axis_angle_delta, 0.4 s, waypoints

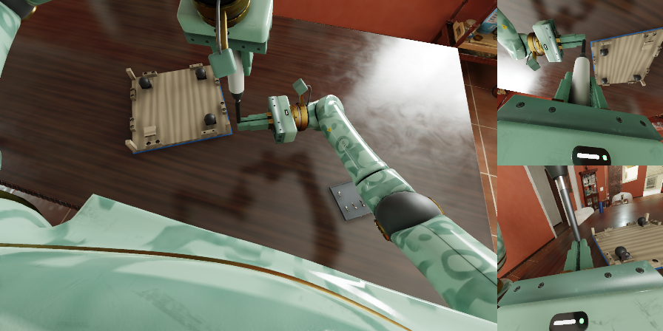R 438 126 897, -42 91 -1, 91 42 0, 3. L 437 133 1064, 31 3 -95, -9 100 1, 30. Base. Camera 137 18 1324, 42 13 -90, 29 -96 0

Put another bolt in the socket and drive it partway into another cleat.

right position: 0.0 0.0 0.2; rotation: 0.82 0.57 0.01 0.4; gripper: 0.5
left position: 0.0 0.0 0.3; rotation: -0.64 0.72 -0.27 0.5; gripper: 0.0
